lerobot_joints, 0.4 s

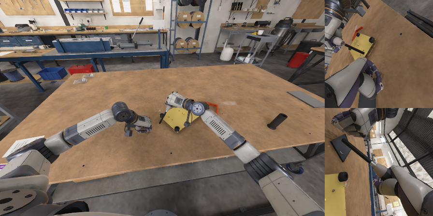R joints 52 17 -55 80 78 -25 -74, 678 88 146, 73 39 -56, -14 89 44, 0, tips 35 64 103, 20 38 68, 5 37 67, -9 33 63, -22 31 61. L joints 36 53 -45 116 62 -68 -15, 489 204 40, 6 16 -98, -51 86 11, 0, tips 18 -41 106, 19 -53 108, 6 -45 63, -10 -43 56, -22 -42 51. Torso joints 622. Base. Head 12 42. Camera 132 17 580, 73 15 -67, 20 -98 0
{"right_j1.pos": 51.8, "right_j2.pos": 16.9, "right_j3.pos": -54.5, "right_j4.pos": 80.5, "right_j5.pos": 78.4, "right_j6.pos": -25.5, "right_j7.pos": -73.6, "right_grip.pos": 0, "right_thumb_x.pos": 35.2, "right_thumb_y.pos": 64.3, "right_thumb_z.pos": 102.7, "right_index_x.pos": 20.0, "right_index_y.pos": 38.1, "right_index_z.pos": 67.5, "right_middle_x.pos": 5.5, "right_middle_y.pos": 36.7, "right_middle_z.pos": 67.5, "right_ring_x.pos": -9.2, "right_ring_y.pos": 32.5, "right_ring_z.pos": 63.4, "right_little_x.pos": -21.7, "right_little_y.pos": 30.7, "right_little_z.pos": 61.1, "left_j1.pos": 36.3, "left_j2.pos": 53.3, "left_j3.pos": -44.8, "left_j4.pos": 115.6, "left_j5.pos": 62.4, "left_j6.pos": -68.2, "left_j7.pos": -14.9, "left_grip.pos": 0, "left_thumb_x.pos": 17.9, "left_thumb_y.pos": -40.5, "left_thumb_z.pos": 105.7, "left_index_x.pos": 19.1, "left_index_y.pos": -53.2, "left_index_z.pos": 107.5, "left_middle_x.pos": 6.2, "left_middle_y.pos": -45.3, "left_middle_z.pos": 62.6, "left_ring_x.pos": -10.3, "left_ring_y.pos": -42.8, "left_ring_z.pos": 56.0, "left_little_x.pos": -22.1, "left_little_y.pos": -41.6, "left_little_z.pos": 50.7, "t1.pos": 621.6, "forward.pos": 0.0, "left.pos": 0.0, "turn_left.pos": 0.0, "pan.pos": 11.8, "tilt.pos": 41.9}

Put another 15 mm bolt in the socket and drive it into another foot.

{"right_j1.pos": 48.7, "right_j2.pos": 16.9, "right_j3.pos": -55.4, "right_j4.pos": 85.2, "right_j5.pos": 68.7, "right_j6.pos": -24.6, "right_j7.pos": -65.1, "right_grip.pos": 0, "right_thumb_x.pos": 34.7, "right_thumb_y.pos": 65.6, "right_thumb_z.pos": 102.0, "right_index_x.pos": 20.7, "right_index_y.pos": 47.1, "right_index_z.pos": 57.5, "right_middle_x.pos": 5.1, "right_middle_y.pos": 45.8, "right_middle_z.pos": 57.6, "right_ring_x.pos": -10.4, "right_ring_y.pos": 42.5, "right_ring_z.pos": 52.5, "right_little_x.pos": -21.6, "right_little_y.pos": 38.7, "right_little_z.pos": 47.0, "left_j1.pos": 31.2, "left_j2.pos": 59.2, "left_j3.pos": -44.0, "left_j4.pos": 118.0, "left_j5.pos": 76.3, "left_j6.pos": -55.5, "left_j7.pos": -47.1, "left_grip.pos": 0, "left_thumb_x.pos": 18.0, "left_thumb_y.pos": -44.2, "left_thumb_z.pos": 103.7, "left_index_x.pos": 19.9, "left_index_y.pos": -48.9, "left_index_z.pos": 105.2, "left_middle_x.pos": 6.2, "left_middle_y.pos": -45.4, "left_middle_z.pos": 62.6, "left_ring_x.pos": -10.7, "left_ring_y.pos": -43.2, "left_ring_z.pos": 56.3, "left_little_x.pos": -21.5, "left_little_y.pos": -41.9, "left_little_z.pos": 51.5, "t1.pos": 621.7, "forward.pos": 0.0, "left.pos": 0.1, "turn_left.pos": 0.0, "pan.pos": 11.7, "tilt.pos": 41.9}
